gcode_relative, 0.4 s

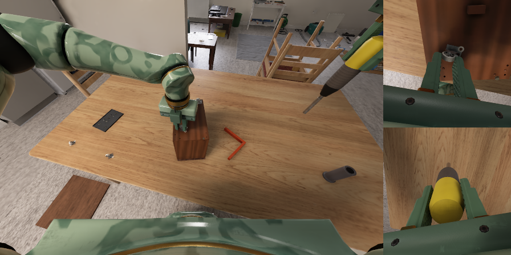R 447 -389 441, -1 9 -100, 99 13 0, 37. L 427 39 206, -1 0 -100, -20 -98 0, 17. Base. Head 0 54. Camera 146 0 587, 59 0 -81, 0 -100 0

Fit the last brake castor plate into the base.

T1 G91 G1 X0.0 Y0.0 Z0.0 A0.0 B0.0 C0.0 S0.0
T2 G91 G1 X-0.5 Y0.4 Z6.4 A0.0 B0.0 C0.0 S14.5
